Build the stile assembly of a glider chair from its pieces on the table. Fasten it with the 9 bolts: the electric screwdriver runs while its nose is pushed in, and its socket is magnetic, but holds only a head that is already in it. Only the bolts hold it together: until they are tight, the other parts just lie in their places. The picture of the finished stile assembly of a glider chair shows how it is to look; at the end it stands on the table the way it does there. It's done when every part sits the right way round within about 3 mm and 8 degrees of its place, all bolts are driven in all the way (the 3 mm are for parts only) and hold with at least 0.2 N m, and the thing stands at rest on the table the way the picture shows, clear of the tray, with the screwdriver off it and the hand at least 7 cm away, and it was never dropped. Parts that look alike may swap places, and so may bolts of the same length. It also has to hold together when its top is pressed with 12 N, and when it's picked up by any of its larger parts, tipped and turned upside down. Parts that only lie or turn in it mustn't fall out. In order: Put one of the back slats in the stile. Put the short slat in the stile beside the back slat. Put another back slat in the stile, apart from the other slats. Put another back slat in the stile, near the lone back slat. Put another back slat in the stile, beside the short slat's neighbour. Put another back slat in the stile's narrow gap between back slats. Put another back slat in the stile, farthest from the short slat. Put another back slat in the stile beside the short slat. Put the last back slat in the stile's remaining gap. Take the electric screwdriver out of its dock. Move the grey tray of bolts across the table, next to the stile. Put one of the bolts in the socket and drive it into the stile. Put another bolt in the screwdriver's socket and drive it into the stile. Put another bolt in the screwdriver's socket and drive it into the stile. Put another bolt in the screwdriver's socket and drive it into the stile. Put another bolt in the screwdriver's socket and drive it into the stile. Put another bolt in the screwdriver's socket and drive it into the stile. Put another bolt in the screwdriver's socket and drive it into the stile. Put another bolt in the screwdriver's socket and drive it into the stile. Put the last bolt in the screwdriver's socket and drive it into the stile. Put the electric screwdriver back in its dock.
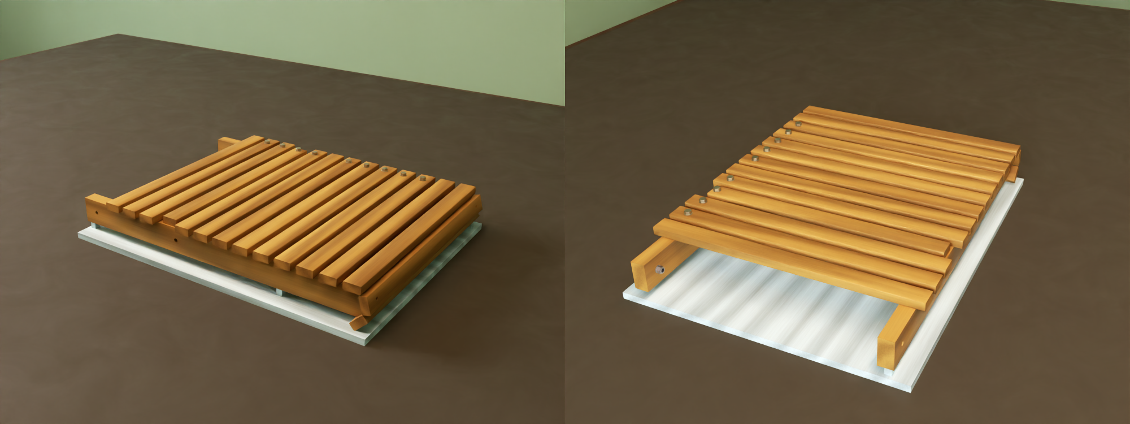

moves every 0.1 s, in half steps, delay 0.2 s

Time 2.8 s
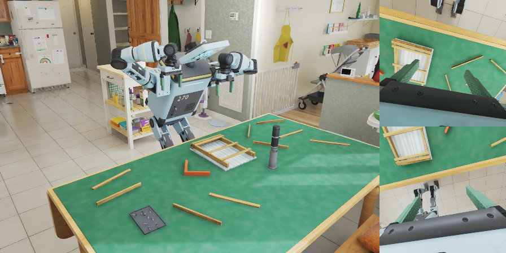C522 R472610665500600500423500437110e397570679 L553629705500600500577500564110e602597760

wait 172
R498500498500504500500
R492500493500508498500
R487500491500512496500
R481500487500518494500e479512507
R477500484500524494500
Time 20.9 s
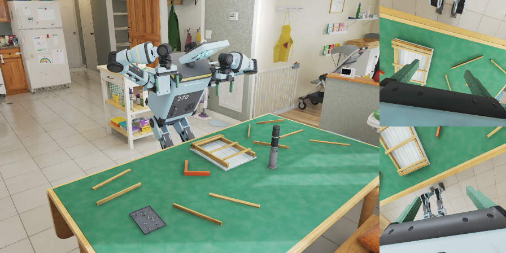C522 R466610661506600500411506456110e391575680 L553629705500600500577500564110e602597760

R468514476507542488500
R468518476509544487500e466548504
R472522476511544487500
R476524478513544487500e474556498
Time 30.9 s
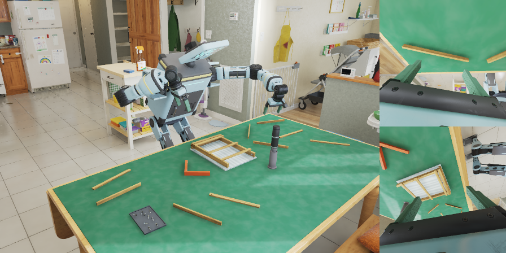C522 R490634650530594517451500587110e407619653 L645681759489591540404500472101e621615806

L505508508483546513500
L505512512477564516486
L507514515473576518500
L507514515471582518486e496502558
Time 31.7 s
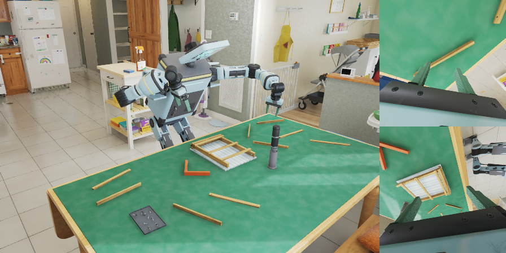C522 R490634650530594517451500587110e407619653 L647685763496598519416486552058e620617822

L505526510482564501500
L506532506488546499500
L502536506494526500500
L502532504496512500500
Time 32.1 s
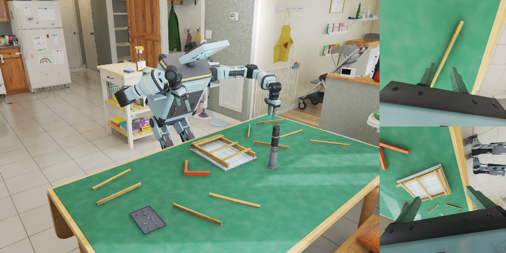C522 R490634650530594517451500587110e407619653 L648689766500600503459497591038e618620833

L502526502
L500514500500500500503
hold
L500500500500500500495
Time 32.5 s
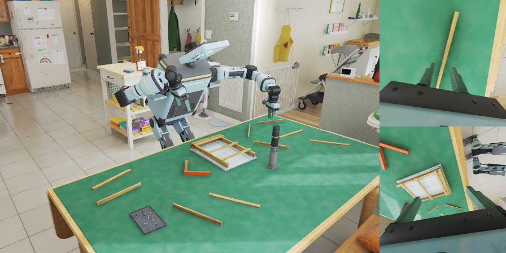C522 R490634650530594517451500587110e407619653 L649696767500600500471500596038e618622834

hold
hold
hold
hold
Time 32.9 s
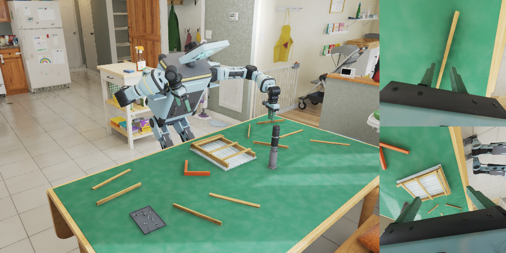C522 R490634650530594517451500587110e407619653 L649696767500600500471500596036e618622834

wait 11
L500504500
L500508500
L500514500
L500522500e502498494
L498522500
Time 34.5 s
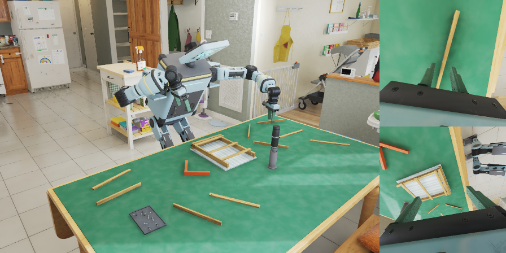C522 R490634650530594517451500587110e407619653 L648698767500600500471500596036e618622834

L500514500
L500508500
L500504500
hold
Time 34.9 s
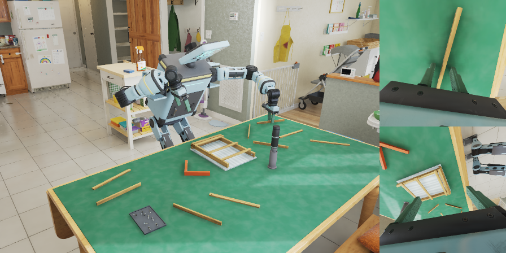C522 R490634650530594517451500587110e407619652 L648701767500600500471500596036e618622833

L500500500500500500464
hold
hold
hold
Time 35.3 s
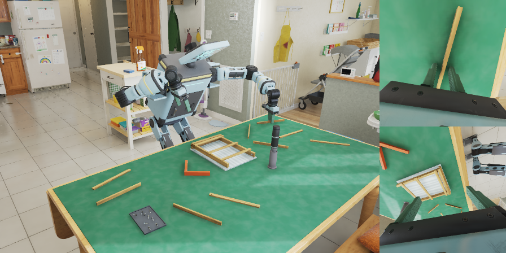C522 R490634650530594517451500587110e407619652 L648702767500600500471500596022e618622833

hold
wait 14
R502500502500500500493 L500498500
R508502507502500496500 L500490500
R517502513507498490474 L500476500
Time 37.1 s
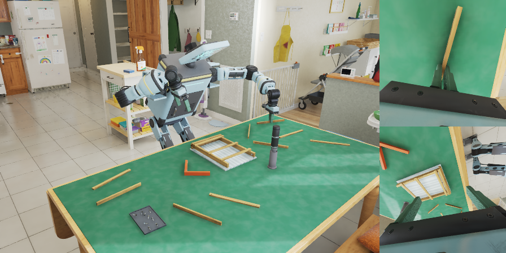C522 R490634650530594517451500587108e407619652 L648702767500600500471500596006e618622833

R529504520513496485500 L500460500
R542506529518496479460 L496450494500502502500
R553510538522494472500 L485446485502508504500
R563510543523492466460 L470450472501516508500
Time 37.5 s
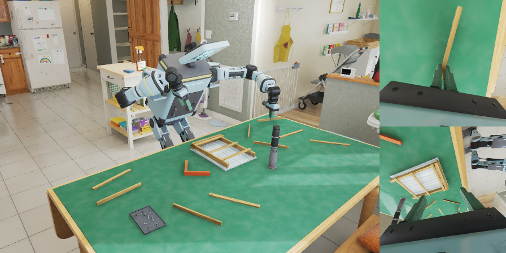C522 R495635654537590524449498586075e407621652 L648695767500600500471500596006e618621834

R567508545521488463469 L453460454501524512500
R569506547517484463470 L440468441503530516500
R569506547509482463500e518526495 L433474435503534518500e512484441
R567508547501478462500 L427476430501536520500
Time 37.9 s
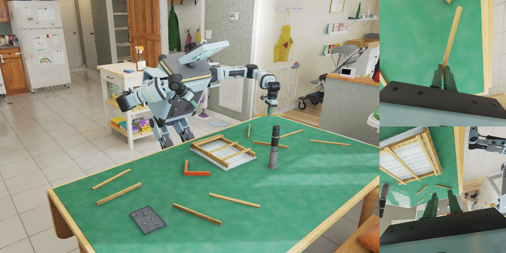C522 R510637664556571542441499581010e409628652 L639685757492600502487497599006e619618829

R565508545493474461500 L425476428499536520500
R565510543485472461500 L425478430498536522500
R565510541481472460500 L429478431496534522500
R565512541477472462500 L429478431494534522500e499494430
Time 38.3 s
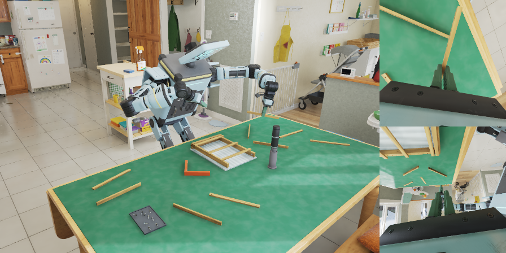C522 R524639674565556551430520568008e416635650 L623680742478597506515497599006e621616814

R565510541475474464503 L429476431495534520500
R563510543473476464503 L429474431492534522500
R563514543470476466497 L429478435492534522500
R561512541470476468500 L431474435490532521500
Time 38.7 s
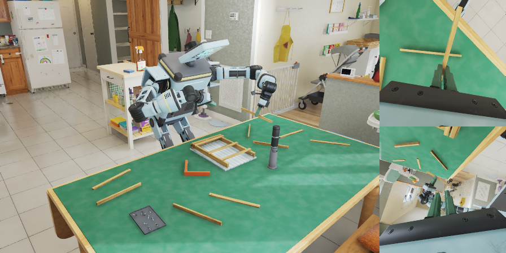C522 R538641683569547555428551547011e429642650 L608675727465593509540506592006e621616798

R559516538472480470500 L429476433488532523500e483502429
R555518538476484474500e554520502 L429474431486532523500
R550518536481488481500 L429472431486532523500
R546518533487492487500 L431474433486530521500
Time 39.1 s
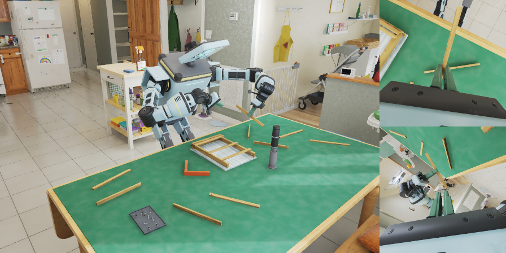C522 R551645692570543557436574523006e441648650 L593669712453587512558521578006e617617783

R542522531 L434478439486526521500
R540524531498498498500 L444482448489522519500
R536522529 L459486463491516513500
R532518526 L474492476493510508500
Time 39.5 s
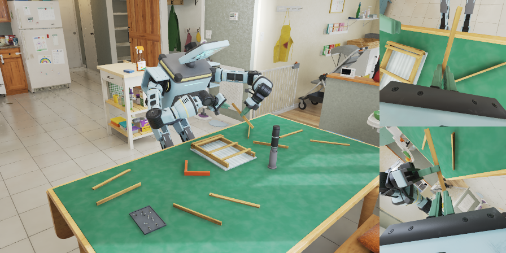C522 R561649699570542557440579516006e451651652 L579664699442580515568538563006e611620768

R526516522 L489496489
R521512516
R513508511 L500500500500500500500
R508506507
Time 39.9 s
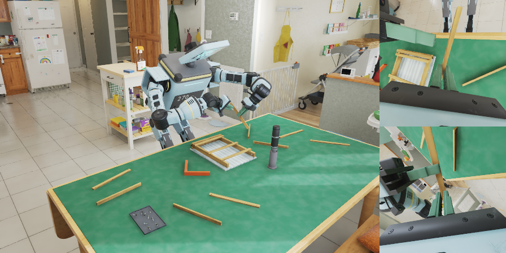C522 R567653704570542557440579515006e457653654 L576663696440579515570542558006e609621765

hold
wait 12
R502502500
R502504500
R504504500
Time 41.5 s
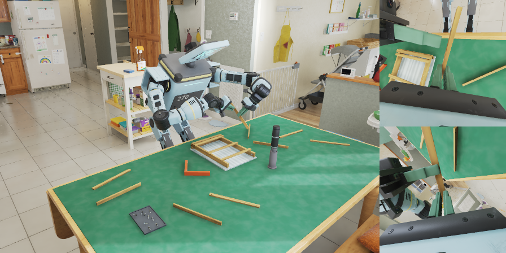C522 R568653705570542557440579515006e458654654 L576663696440579515570542558006e609621765

R506504502
hold
R504502504
R504502504
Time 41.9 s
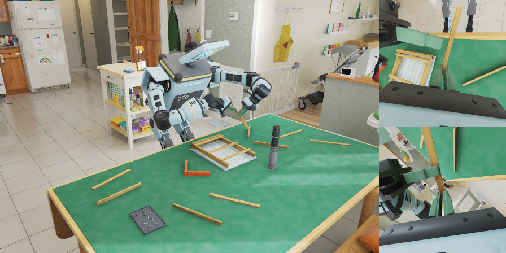C522 R569654705570542557440579515006e459654655 L576663696440579515570542558006e609621765

R506504502
hold
R502502502
R502500502
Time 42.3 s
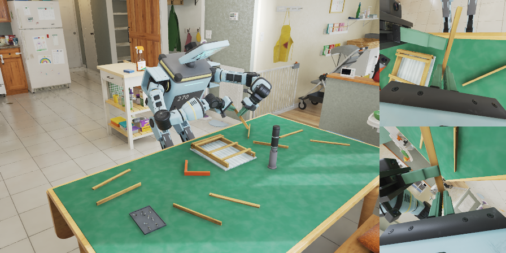C522 R570655706570542557440579515006e460654655 L576663696440579515570542558006e609621765

R502500502
R502500502
R502500502
R504500502
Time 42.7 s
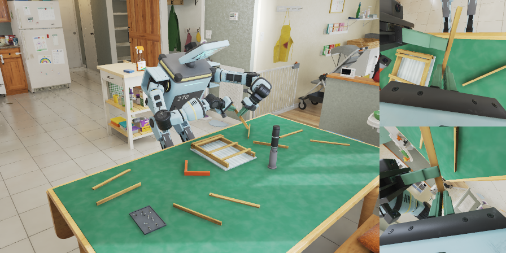C522 R570655706570542557440579515006e460654655 L576663696440579515570542558006e609621765

R504502502
R500500500
hold
hold
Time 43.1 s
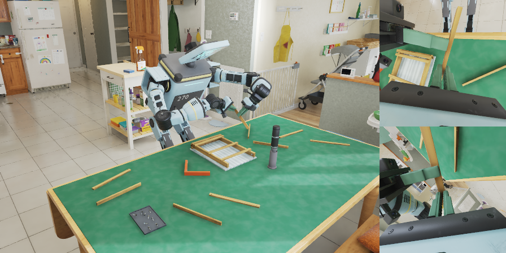C522 R570655706570542557440579515006e461654655 L576663696440579515570542558006e609621765

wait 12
R498500498500500500519
hold
R498500500
hold
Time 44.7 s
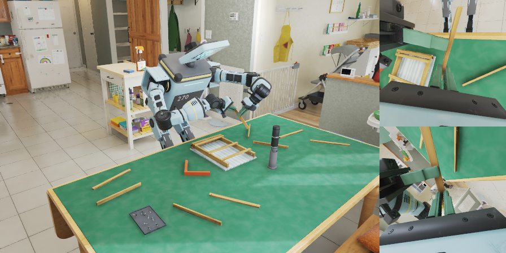C522 R570655706570542557440579515021e460654655 L576663696440579515570542558006e609621765

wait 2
R502502502
R504502504
R504502504
hold
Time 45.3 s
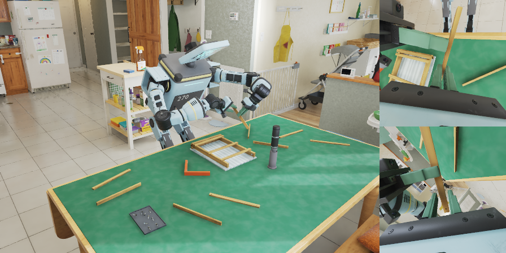C522 R570655706570542557440579515025e461655655 L576663696440579515570542558006e609621765

hold
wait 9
R500500500500500500475
hold
hold
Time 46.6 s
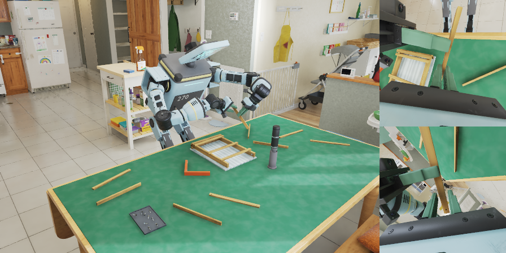C522 R570655707570542557440579515025e461655655 L576663696440579515570542558006e609621765

hold
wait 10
L500500500500500500530
hold
hold
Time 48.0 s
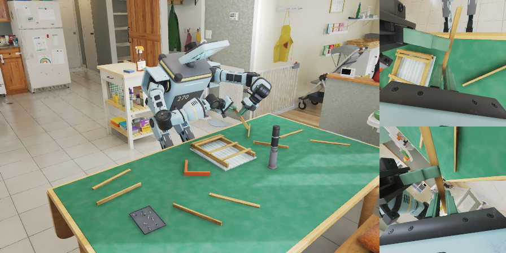C522 R570655707570542557440579515015e461655655 L576663696440579515570542558006e609621765

hold
hold
L500500500
L502496500
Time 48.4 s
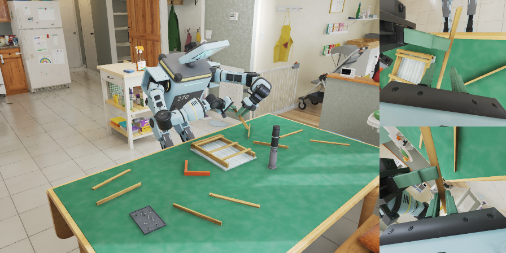C522 R570655707570542557440579515015e461655655 L576663696440579515570542558036e609621765

L508490499
L516480497
R498498498 L524468496
R493496491500502502500 L534462502500496498505
R484494479495502508500 L539466519501488492500
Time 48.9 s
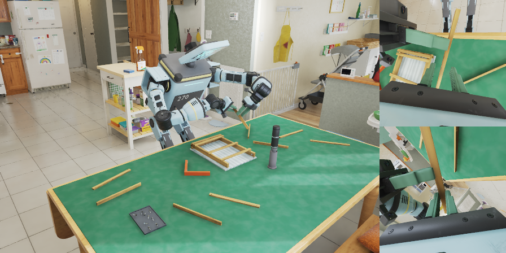C522 R570655707570542557440579515015e461655655 L578660695440579515570542558036e608619764

R477498462491502517500 L541476539501480488504
R472506444484504531500 L542492561501472484500
R469516428479508545500 L542502577499466480505e546482614
R472522418472510554500 L542510587499462480500
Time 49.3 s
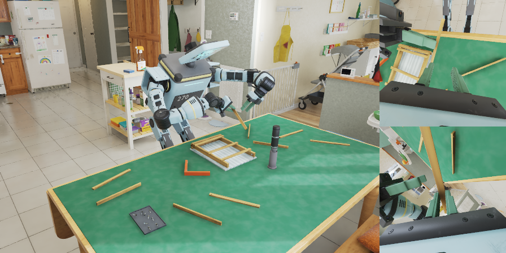C522 R567655702568548555436575514015e459651653 L585654699443582511567538564042e612616770

R472524414470514560500 L541512591497460480504
R474528414472520560500 L541516593497458482500
R476520418476532556500 L543510591495458484505
R479516428486548549500 L544512587495458484500
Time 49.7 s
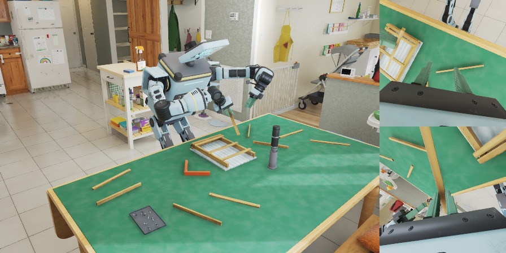C522 R560660683544583535411544509015e464632650 L595656720457590494549529582051e621613804

R483514437497564544500 L540512581495460486503
R486514443503578536500 L535510571495466490500
R488512447506588531500 L528506558495474492500
R488510449506590525500 L515502537498484494500
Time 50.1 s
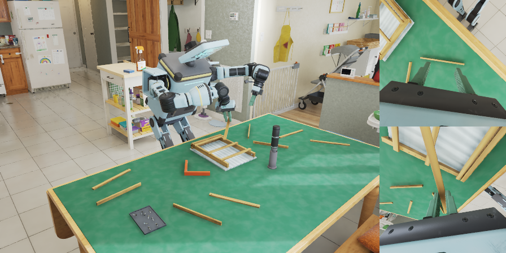C522 R557663669523595519408516536015e469625651 L603658736470593480528528592059e620615824

R488510449504592522500 L507502519500490498500
R488510451500592522500 L504500506
R487510453498594522500 L502500502500500500500
R487508453497594518500 L500500500
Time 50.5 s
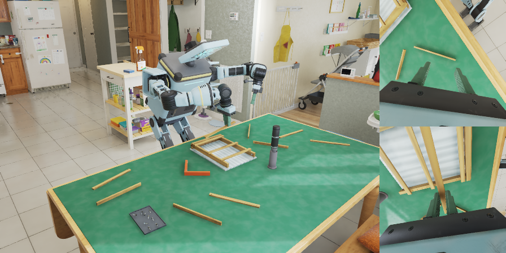C522 R554665658513599511449497586015e471623651 L607659745478594474516529594059e617616836

R486510451495594516500
R487508453495594514500
R489508453495596510500
R489508455496598506500
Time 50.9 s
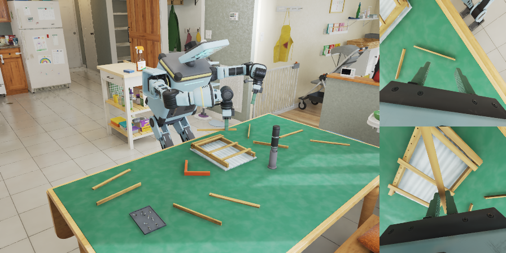C522 R551667646503600502526497597015e473621652 L607659746478594474516530594059e617616836

R489508455496596504500
R489508453496596504500
R491508455496596504500
R489508455496598502500e506494500
